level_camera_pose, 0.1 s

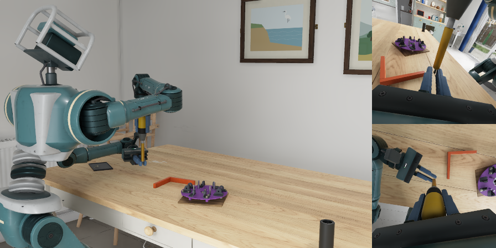R -187 299 1878, 0 100 0, 95 0 -32, 36. L -191 448 1887, 44 20 -88, -89 -2 -45, 10. Base. Camera 543, 0 14 99, 100 0 0
R453575720500600500595500468036 L452612722544520412411498455010 B500500500

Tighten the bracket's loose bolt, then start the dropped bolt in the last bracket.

R453575720500600501595500467000 L452612722544519412411497455018
